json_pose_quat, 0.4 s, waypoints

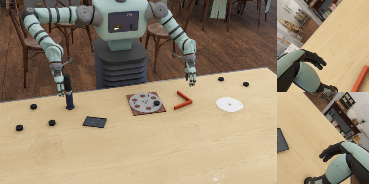R 464 -423 175, 0 0 -100, 100 -6 0, 49, tips 13 9 105, 20 70 105, 6 70 105. L 519 267 164, 0 0 -100, -100 0 0, 50, tips 13 -8 105, 20 -70 105, 6 -71 105. Base. Camera 1901 -444 1050, -81 24 -53, 28 96 2
{"right": {"position": [0.464, -0.423, 0.175], "rotation": [0.001, 0.729, 0.685, 0.001], "gripper": 0.049, "thumb": [0.013, 0.009, 0.105], "index": [0.020, 0.070, 0.105], "middle": [0.006, 0.070, 0.105]}, "left": {"position": [0.519, 0.267, 0.164], "rotation": [0.000, 0.707, -0.708, 0.001], "gripper": 0.050, "thumb": [0.013, -0.008, 0.105], "index": [0.020, -0.070, 0.105], "middle": [0.006, -0.071, 0.105]}, "base": [0.000, 0.000, 0.000]}

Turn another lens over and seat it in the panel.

{"right": {"position": [0.419, -0.518, 0.151], "rotation": [0.001, 0.794, 0.607, -0.001], "thumb": [0.013, 0.008, 0.105], "index": [0.020, 0.069, 0.105]}, "left": {"rotation": [0.001, 0.707, -0.708, 0.001], "middle": [0.006, -0.070, 0.105]}}
